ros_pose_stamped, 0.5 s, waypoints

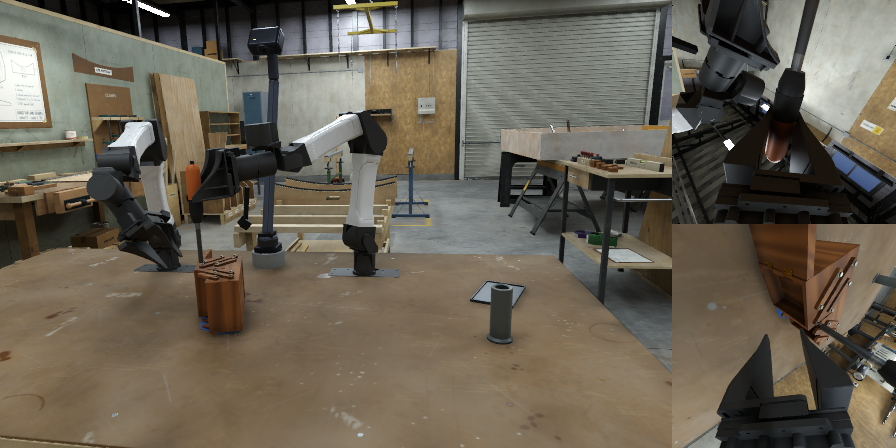R 389 -98 131, 14 61 -78, -25 78 57, 40. L 406 -18 271, 73 -68 -8, 68 73 -1, 29. Camera 1331 450 419, -96 -17 -21, -17 99 -3
right_pose: {position: {x: 0.3891, y: -0.0977, z: 0.1311}, orientation: {x: -0.096, y: 0.938, z: 0.315, w: 0.107}}
right_gripper: {position: 0.0402}
left_pose: {position: {x: 0.4063, y: -0.0184, z: 0.2712}, orientation: {x: 0.265, y: 0.685, z: -0.251, w: 0.630}}
left_gripper: {position: 0.0294}

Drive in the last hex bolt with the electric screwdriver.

right_pose: {position: {x: 0.3892, y: -0.0976, z: 0.1301}, orientation: {x: -0.097, y: 0.939, z: 0.314, w: 0.105}}
left_pose: {position: {x: 0.4056, y: -0.0184, z: 0.2712}, orientation: {x: 0.266, y: 0.688, z: -0.252, w: 0.627}}
left_gripper: {position: 0.0195}
